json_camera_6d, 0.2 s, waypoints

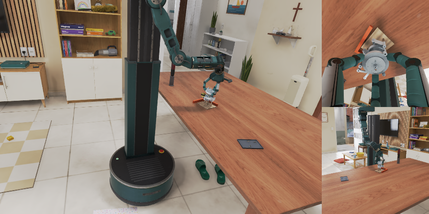R 356 -116 1457, -25 79 56, -73 23 -64, 60, tips 0 -38 152, 34 19 152, -33 19 152. Base. Camera 627, 8 -90 -44
{"arm": {"position": [0.356, -0.116, 1.457], "rotation": [0.634, 0.574, -0.518, -0.731, 0.229, -0.642], "gripper": 0.060, "thumb": [0.000, -0.038, 0.152], "index": [0.034, 0.019, 0.152], "middle": [-0.033, 0.019, 0.152]}, "base": [0.000, 0.000, 0.000]}

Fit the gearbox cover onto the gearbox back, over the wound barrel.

{"arm": {"position": [0.355, -0.115, 1.458], "rotation": [0.634, 0.574, -0.517, -0.731, 0.229, -0.643], "gripper": 0.045, "thumb": [0.000, -0.022, 0.147], "index": [0.014, 0.008, 0.146], "middle": [-0.013, 0.007, 0.145]}, "base": [0.000, 0.000, 0.000]}
